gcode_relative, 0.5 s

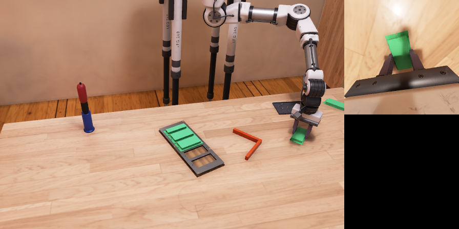R 728 252 30, 0 0 -100, -73 -68 0, 42. Base. Camera 1640 -502 894, -79 17 -59, 21 98 0

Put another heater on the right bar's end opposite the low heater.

G91 G1 X11.2 Y-84.5 Z28.1 A0.1 B-0.1 C-5.1 S32.1
